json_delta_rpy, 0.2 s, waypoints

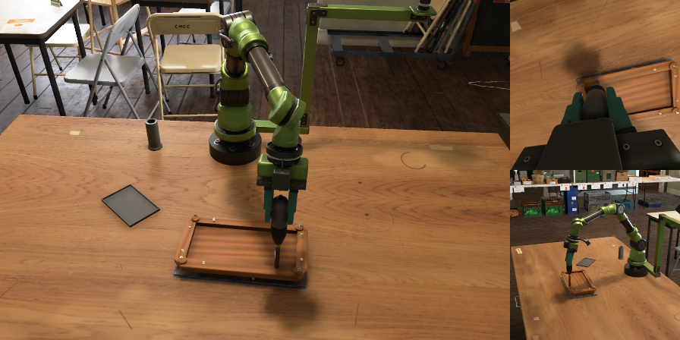R 519 141 212, 24 -2 -97, -8 -100 0, 35. Camera 1166 121 830, -79 -4 -61, -6 100 1

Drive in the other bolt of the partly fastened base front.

{"arm": {"position": {"x": -1.0, "y": -1.1, "z": 1.0}, "rotation": {"roll": 0.0, "pitch": -0.1, "yaw": 0.0}, "grip": 0.26}}
